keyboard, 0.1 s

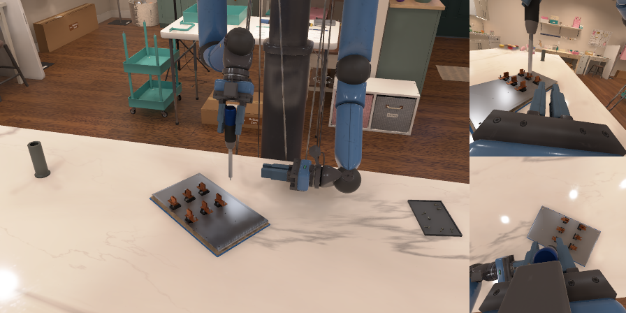R -13 498 956, -11 86 -49, -97 0 23, 35. L 90 653 998, -97 2 23, 23 4 97, 14. Camera 747, 0 52 85, 100 0 0

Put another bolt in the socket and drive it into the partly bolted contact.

R> a5 f6 s3 x35 L> d16 f1 s3 k6 e1 l1 x1
